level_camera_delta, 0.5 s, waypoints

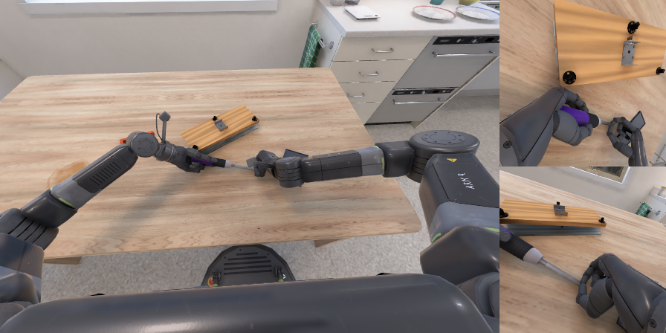R 25 560 336, -38 93 2, 3 -1 100, 0, tips 17 39 106, 19 51 108, 6 44 65, -10 43 58, -21 41 53. L -129 505 339, 96 26 -11, 19 -89 -41, 20, tips 17 -29 123, 23 -64 125, 6 -65 125, -10 -44 56, -22 -41 50. Base. Head -3 53. Camera 557, 0 85 53, 100 -1 0

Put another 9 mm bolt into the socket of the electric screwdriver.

R499499500500500500500t500504499i501497498m500500500r500500500l500500500 L500500499547516500482t500476493i498511497m500513495r500501500l501500500 B500500500
